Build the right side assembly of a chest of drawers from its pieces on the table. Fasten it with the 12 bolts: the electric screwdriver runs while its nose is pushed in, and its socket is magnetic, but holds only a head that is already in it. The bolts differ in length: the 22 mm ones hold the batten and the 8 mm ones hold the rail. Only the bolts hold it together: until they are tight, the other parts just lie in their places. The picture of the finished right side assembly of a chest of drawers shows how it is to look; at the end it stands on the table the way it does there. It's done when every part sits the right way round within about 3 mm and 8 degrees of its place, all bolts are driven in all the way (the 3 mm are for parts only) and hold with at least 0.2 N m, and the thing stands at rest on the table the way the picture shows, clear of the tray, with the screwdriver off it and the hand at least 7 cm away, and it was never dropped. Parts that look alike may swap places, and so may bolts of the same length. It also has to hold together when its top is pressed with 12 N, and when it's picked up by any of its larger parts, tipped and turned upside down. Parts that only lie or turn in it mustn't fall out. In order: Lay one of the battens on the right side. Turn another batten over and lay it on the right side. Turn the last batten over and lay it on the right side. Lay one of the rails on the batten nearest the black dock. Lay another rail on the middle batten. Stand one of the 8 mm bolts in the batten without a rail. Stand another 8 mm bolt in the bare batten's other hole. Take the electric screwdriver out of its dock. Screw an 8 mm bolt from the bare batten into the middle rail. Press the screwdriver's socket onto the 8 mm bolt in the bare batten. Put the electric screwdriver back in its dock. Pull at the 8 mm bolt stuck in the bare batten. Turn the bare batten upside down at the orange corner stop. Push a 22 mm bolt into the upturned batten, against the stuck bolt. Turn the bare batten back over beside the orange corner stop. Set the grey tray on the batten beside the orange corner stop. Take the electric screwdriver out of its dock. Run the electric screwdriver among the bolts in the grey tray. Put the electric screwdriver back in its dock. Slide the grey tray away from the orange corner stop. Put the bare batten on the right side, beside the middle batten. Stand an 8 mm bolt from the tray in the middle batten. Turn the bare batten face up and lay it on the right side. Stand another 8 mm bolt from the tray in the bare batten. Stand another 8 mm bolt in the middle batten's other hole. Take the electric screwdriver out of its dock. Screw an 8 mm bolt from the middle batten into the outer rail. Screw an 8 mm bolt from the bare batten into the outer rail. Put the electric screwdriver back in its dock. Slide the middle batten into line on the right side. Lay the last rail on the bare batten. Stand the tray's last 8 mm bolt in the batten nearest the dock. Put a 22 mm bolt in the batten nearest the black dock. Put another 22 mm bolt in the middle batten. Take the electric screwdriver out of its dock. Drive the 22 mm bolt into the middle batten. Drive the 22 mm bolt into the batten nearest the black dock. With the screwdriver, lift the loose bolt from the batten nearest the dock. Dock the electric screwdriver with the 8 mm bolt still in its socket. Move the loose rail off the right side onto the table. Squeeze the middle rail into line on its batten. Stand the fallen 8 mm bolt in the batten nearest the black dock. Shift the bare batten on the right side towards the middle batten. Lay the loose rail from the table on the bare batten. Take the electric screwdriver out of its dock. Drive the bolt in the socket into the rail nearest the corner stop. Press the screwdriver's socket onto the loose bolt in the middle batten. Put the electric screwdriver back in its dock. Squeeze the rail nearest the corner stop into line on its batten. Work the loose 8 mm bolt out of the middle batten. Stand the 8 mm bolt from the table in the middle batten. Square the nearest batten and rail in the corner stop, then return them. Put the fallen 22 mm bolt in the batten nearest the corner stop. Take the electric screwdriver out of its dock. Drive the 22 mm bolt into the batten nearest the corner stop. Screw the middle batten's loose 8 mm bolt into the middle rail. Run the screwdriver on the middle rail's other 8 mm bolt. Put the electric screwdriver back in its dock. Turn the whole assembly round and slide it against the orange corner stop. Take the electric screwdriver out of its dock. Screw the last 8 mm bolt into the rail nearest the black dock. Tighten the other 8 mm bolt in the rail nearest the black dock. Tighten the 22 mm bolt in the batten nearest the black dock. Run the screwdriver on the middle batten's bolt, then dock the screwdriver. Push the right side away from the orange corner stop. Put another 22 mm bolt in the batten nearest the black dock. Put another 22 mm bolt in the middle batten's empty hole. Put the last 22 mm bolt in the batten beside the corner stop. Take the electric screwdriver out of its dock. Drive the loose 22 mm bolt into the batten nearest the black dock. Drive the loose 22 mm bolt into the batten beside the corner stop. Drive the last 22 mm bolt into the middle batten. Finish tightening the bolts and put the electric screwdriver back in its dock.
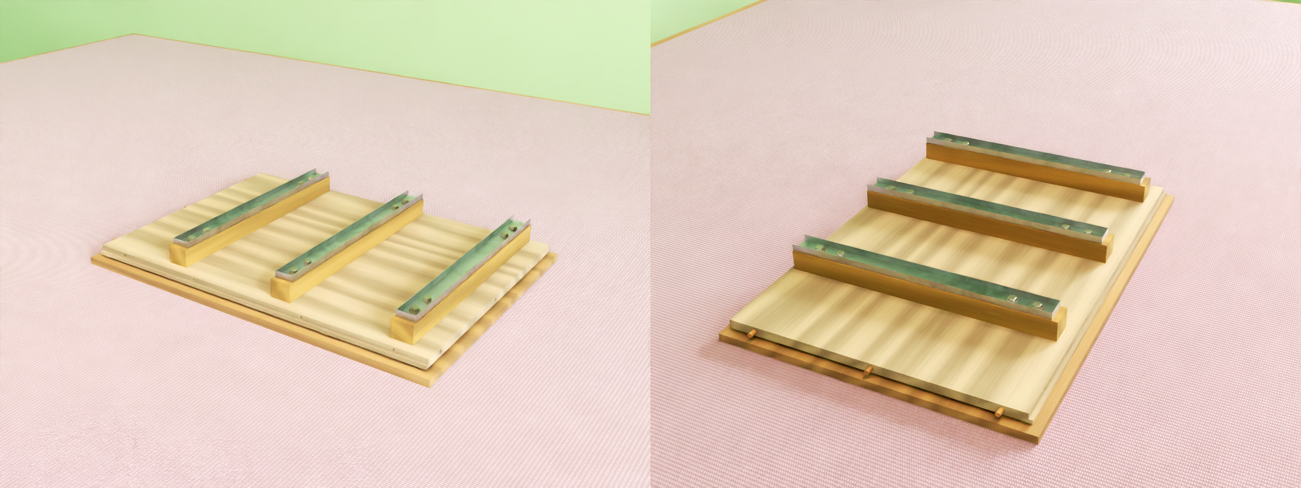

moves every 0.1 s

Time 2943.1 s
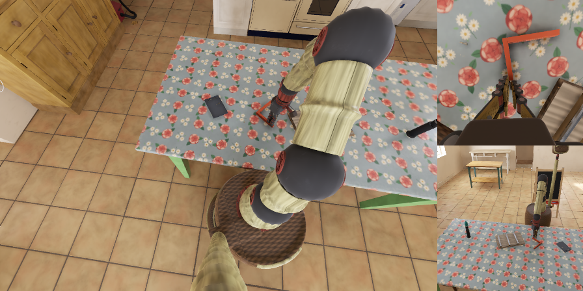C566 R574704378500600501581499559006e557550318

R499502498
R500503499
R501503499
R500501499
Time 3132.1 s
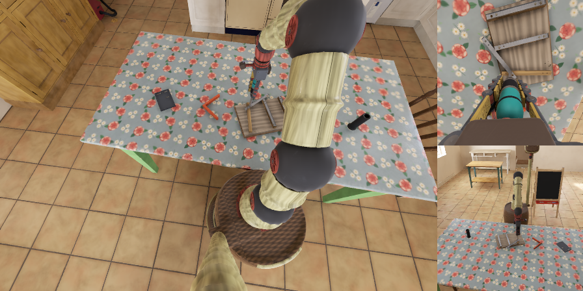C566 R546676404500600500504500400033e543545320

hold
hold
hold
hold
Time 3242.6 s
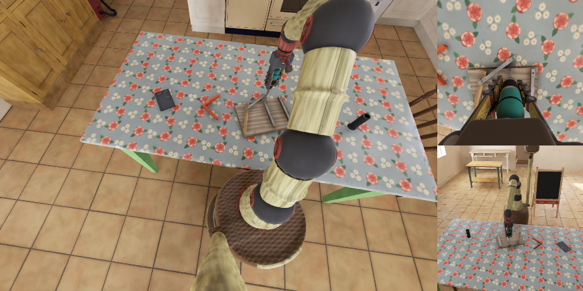C566 R571674417500600501597500523033e554551328

hold
hold
hold
hold
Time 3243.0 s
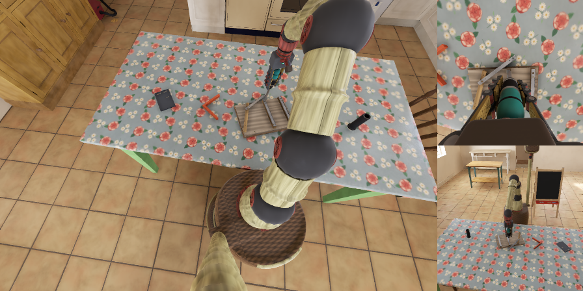C566 R571674417500600501597500523033e554551328

hold
hold
hold
hold
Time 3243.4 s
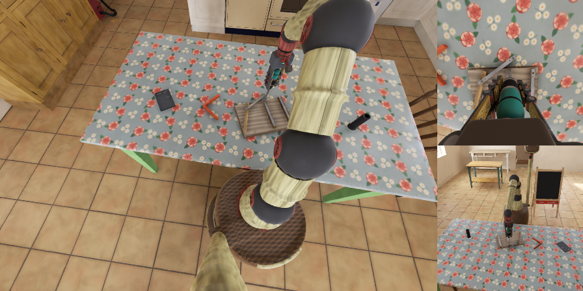C566 R571674417500600501597500523033e554551328

hold
hold
hold
hold
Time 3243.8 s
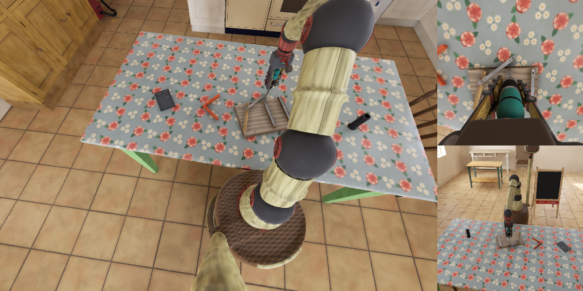C566 R571674417500600501597500523033e554551328

hold
hold
R501499499
hold
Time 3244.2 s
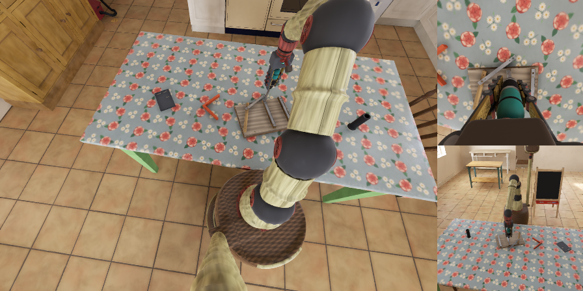C566 R571674417500600501597500523033e554551328

hold
R501499499
R502499499
hold
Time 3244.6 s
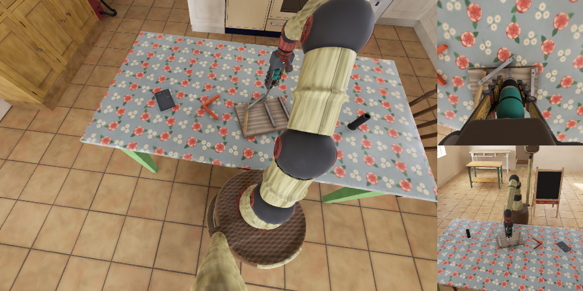C566 R571674417499600500597501523033e554551328

hold
hold
hold
hold
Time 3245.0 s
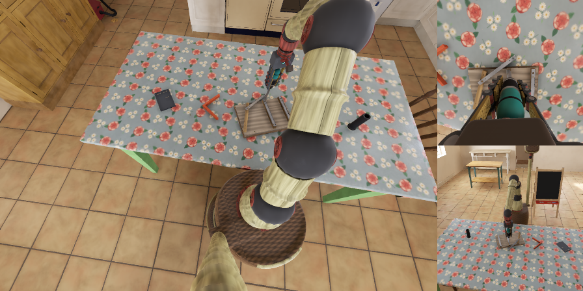C566 R571674417499600500597501523033e554551328

hold
hold
hold
hold
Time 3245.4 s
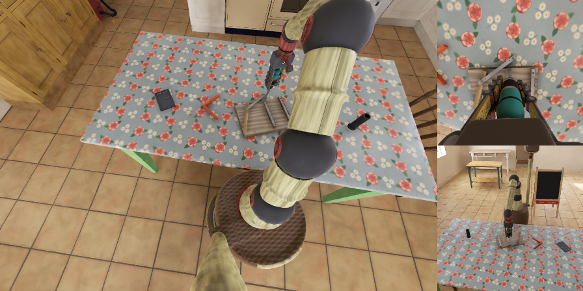C566 R571674417499600500597501523033e554551328

hold
hold
hold
hold
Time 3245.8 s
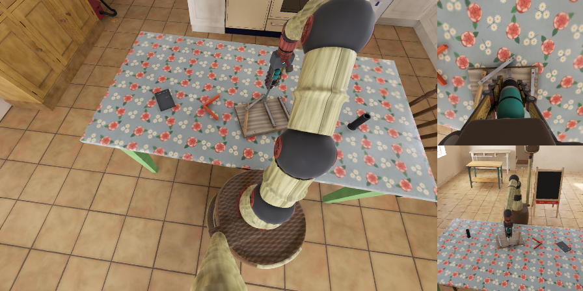C566 R571674417499600500597501523033e554551328

hold
hold
hold
hold
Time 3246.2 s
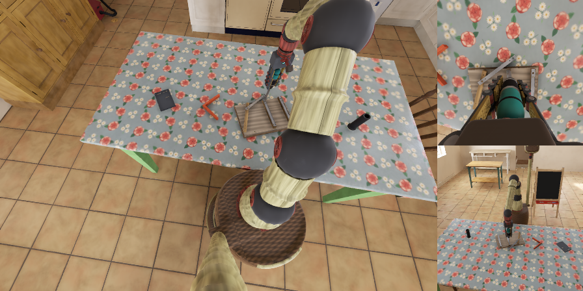C566 R571674417499600500597501523033e554551328

hold
hold
hold
hold
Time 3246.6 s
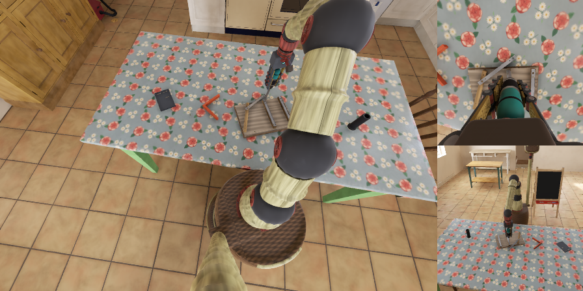C566 R571674417499600500597501523033e554551328

hold
hold
hold
hold
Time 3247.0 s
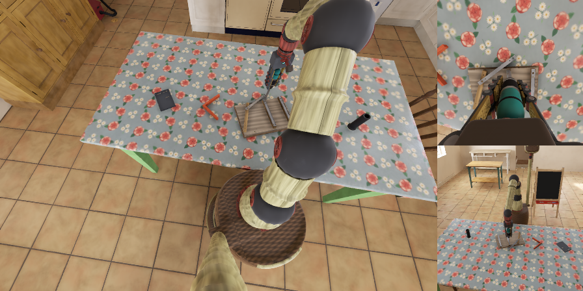C566 R571674417499600500597501523033e554551328

hold
hold
hold
hold
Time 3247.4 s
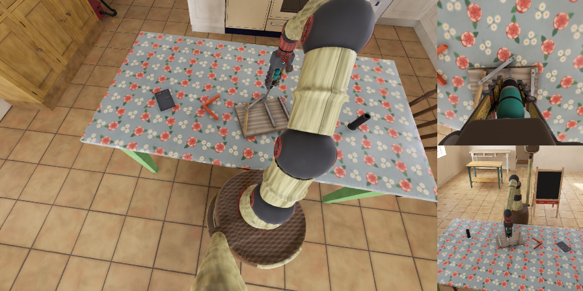C566 R571674417499600500597501523033e554551328

hold
hold
hold
hold
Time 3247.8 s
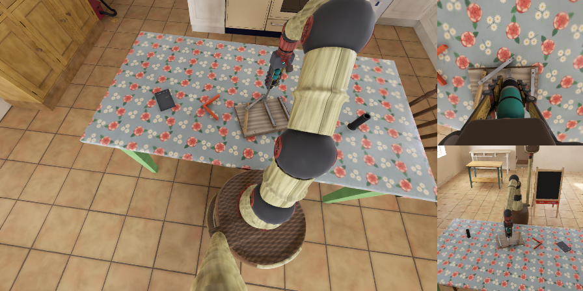C566 R571674417499600500597501523033e554551328

hold
hold
hold
hold
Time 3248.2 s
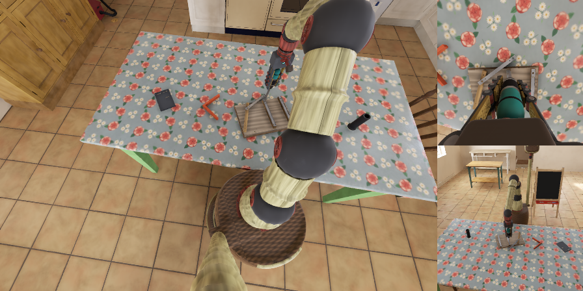C566 R571674417499600500597501523033e554551328

hold
hold
hold
hold
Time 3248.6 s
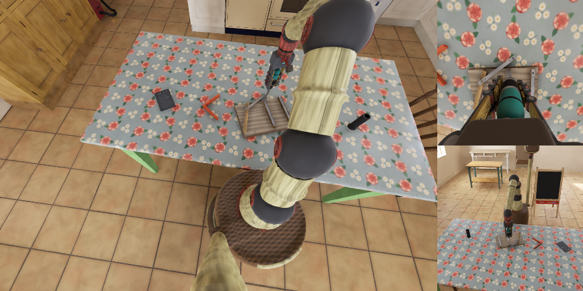C566 R571674417499600500597501523033e554551328

hold
hold
hold
hold
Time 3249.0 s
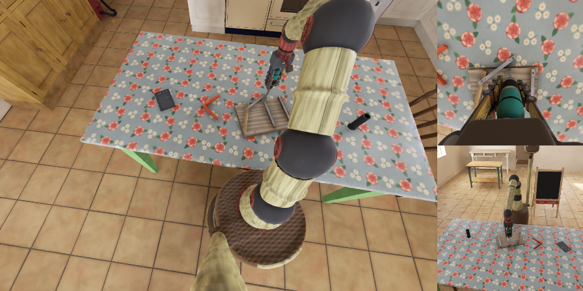C566 R571674417499600500597501523033e554551328

hold
hold
hold
hold
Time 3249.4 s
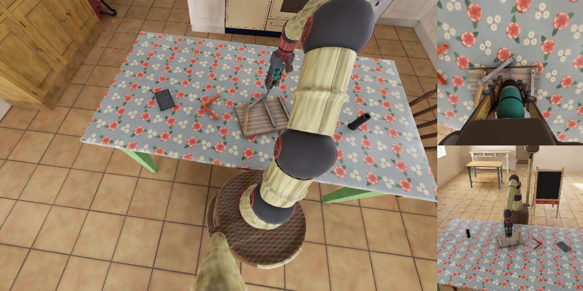C566 R571674417499600500597501523033e554551328

hold
hold
hold
hold
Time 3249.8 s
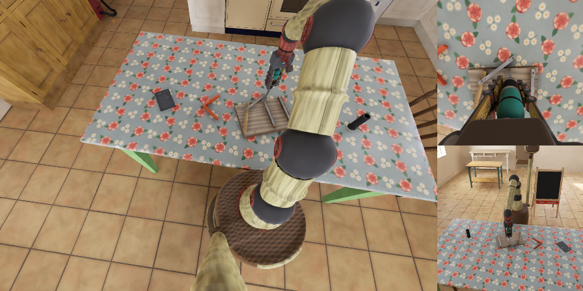C566 R571674417499600500597501523033e554551328

hold
hold
hold
hold
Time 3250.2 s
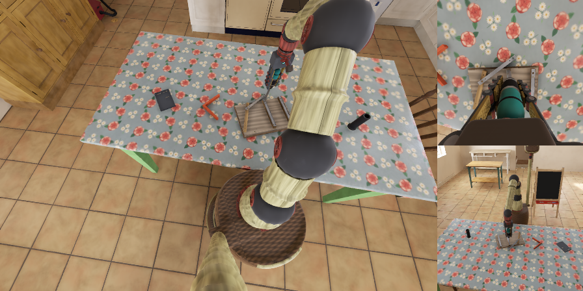C566 R571674417499600500597501523033e554551328

hold
hold
hold
hold
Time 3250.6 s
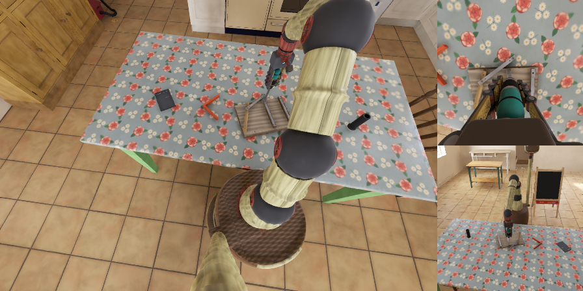C566 R571674417499600500597501523033e554551328

hold
hold
hold
hold
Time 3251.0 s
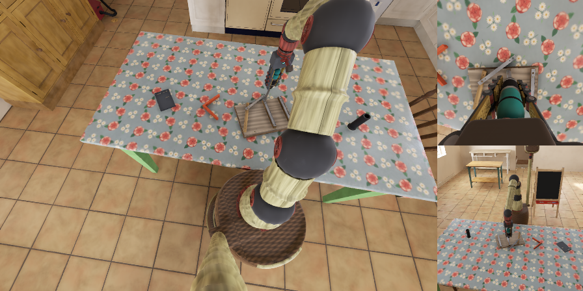C566 R571674417499600500597501523033e554551328

hold
hold
hold
hold
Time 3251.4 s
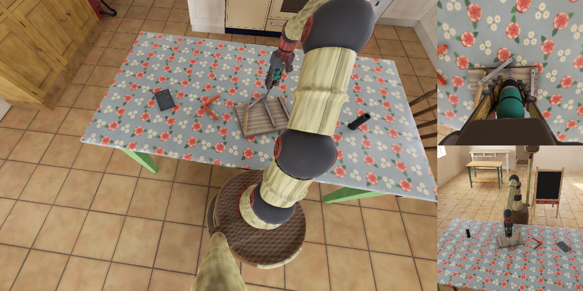C566 R571674417499600500597501523033e554551328

hold
hold
hold
hold
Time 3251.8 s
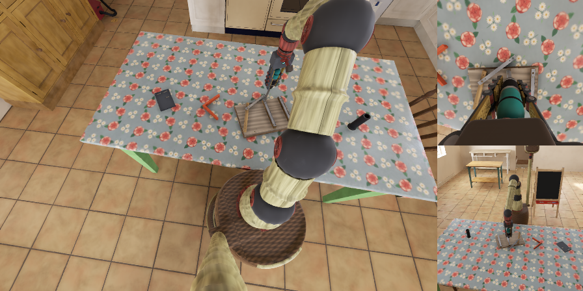C566 R571674417499600500597501523033e554551328

hold
hold
hold
hold
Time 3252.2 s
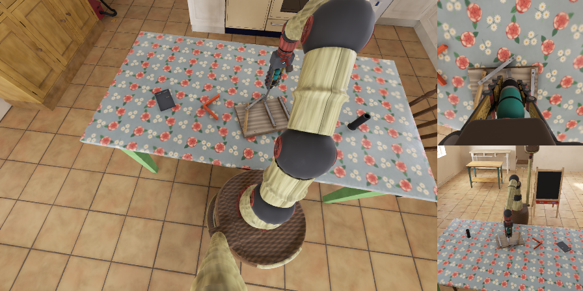C566 R571674417499600500597501523033e554551328

hold
hold
hold
hold
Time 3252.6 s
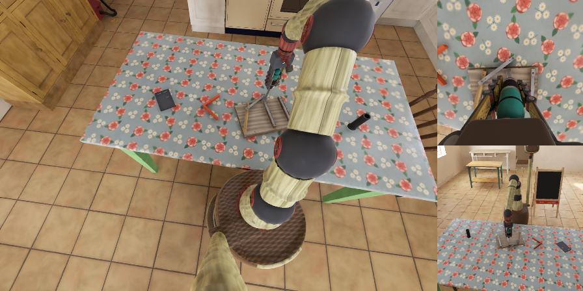C566 R571674417499600500597501523033e554551328

hold
hold
hold
hold
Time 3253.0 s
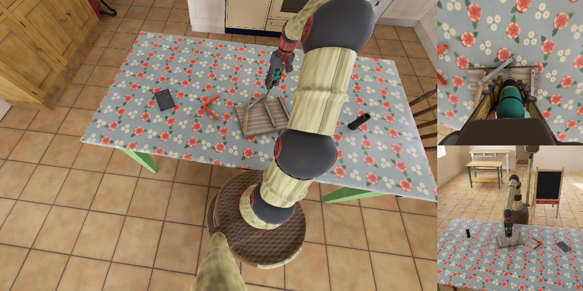C566 R571674417499600500597501523033e554551328

hold
hold
hold
hold
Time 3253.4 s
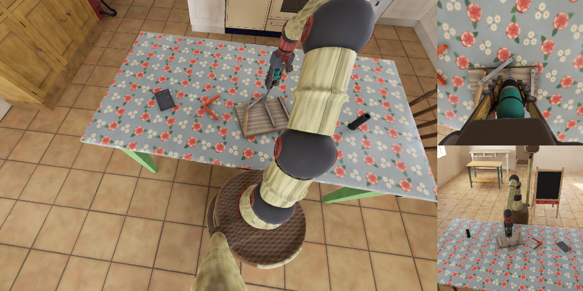C566 R571674417499600500597501523033e554551328

hold
hold
hold
hold
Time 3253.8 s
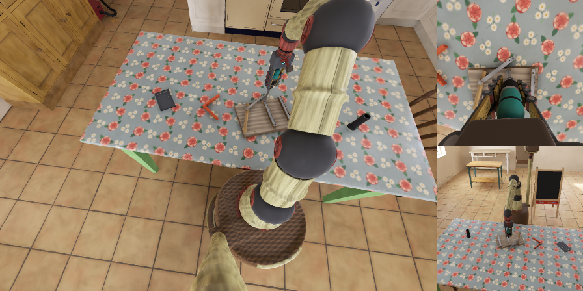C566 R571674417499600500597501523033e554551328

hold
hold
hold
R501498499
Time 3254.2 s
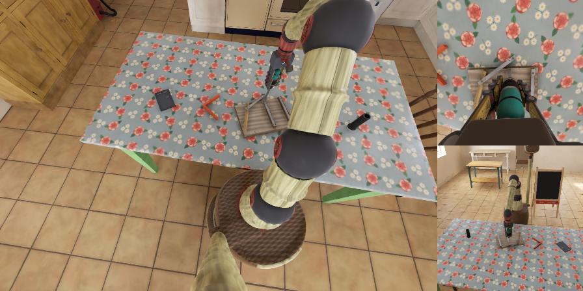C566 R571674417499600500597501523033e554551328

hold
R502498499
hold
R502498499
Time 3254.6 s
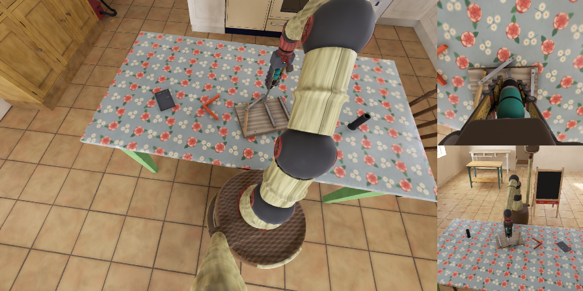C566 R571673417499600500597501523033e554551328

R502497499
hold
hold
R502497499
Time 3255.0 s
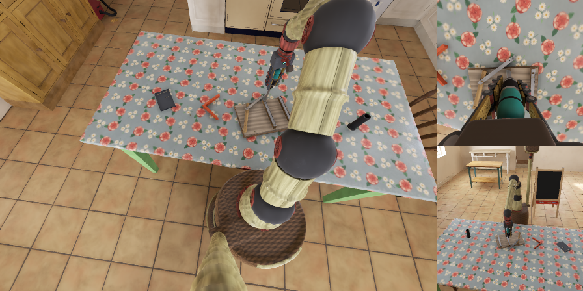C566 R571673417499600500597501523033e555551328

hold
hold
R503497499
hold
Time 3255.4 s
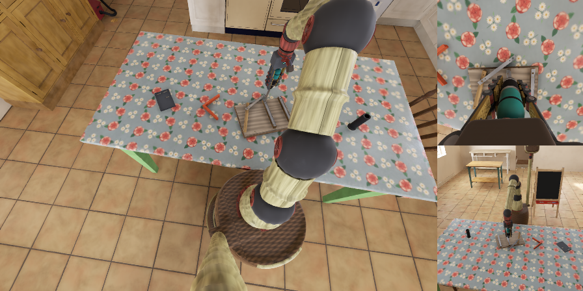C566 R571673417498600500597501523033e555551328

hold
hold
hold
hold
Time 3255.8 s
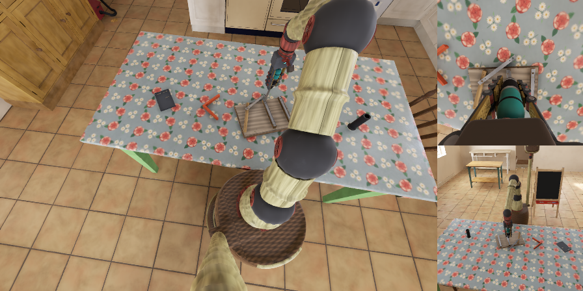C566 R572673417498600500597502523033e555551328

hold
hold
hold
hold
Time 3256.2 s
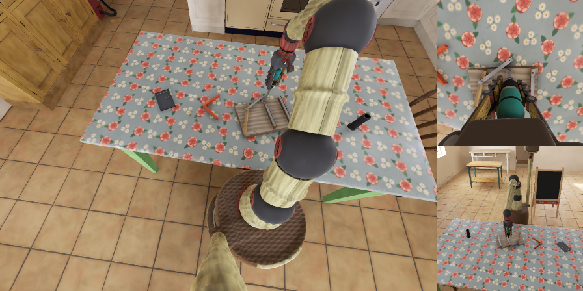C566 R572673417498600500597502523033e555551328

hold
hold
hold
hold
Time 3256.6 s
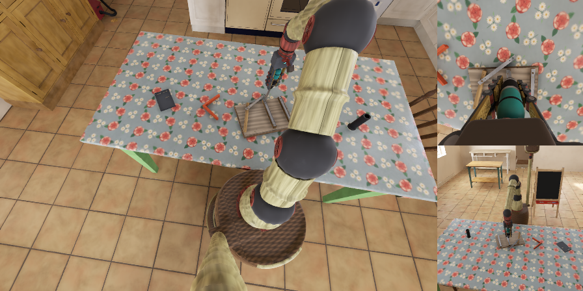C566 R572673417498600500597502523033e555551328

hold
hold
hold
hold
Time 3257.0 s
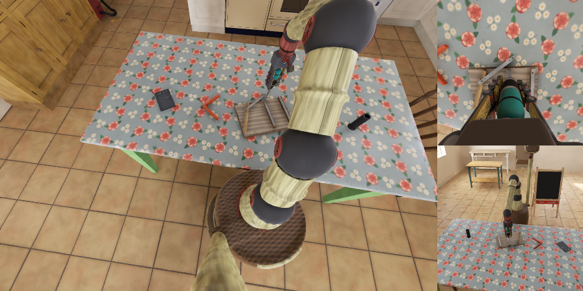C566 R572673417498600500597502523033e555551328

hold
hold
hold
hold
